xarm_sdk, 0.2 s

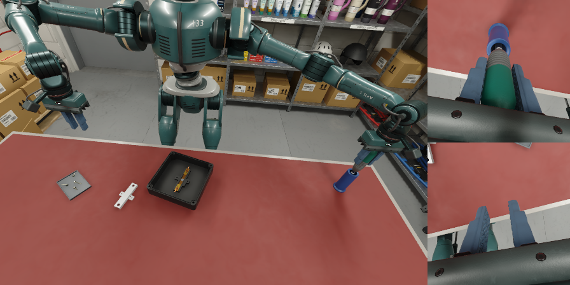R 430 -302 226, 0 -1 -100, -6 -100 1, 26. L 423 686 172, 0 0 -100, 0 -100 0, 30. Base. Camera 901 166 677, -70 -2 -71, -7 100 5
right.set_servo_cartesian([430.0, -301.7, 226.2, 179.7, 0.2, -3.3])
right.set_gripper_position(197)
left.set_servo_cartesian([423.1, 686.2, 172.3, 180.0, 0.1, -0.1])
left.set_gripper_position(232)
base.move(0.0, 0.0, 0.0)

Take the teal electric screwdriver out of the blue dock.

right.set_servo_cartesian([452.9, -317.4, 187.4, 179.7, 0.2, 12.9])
right.set_gripper_position(107)
left.set_servo_cartesian([422.5, 687.3, 194.7, 180.0, 0.1, -0.1])
left.set_gripper_position(3)
base.move(0.0, -0.2, 0.0)
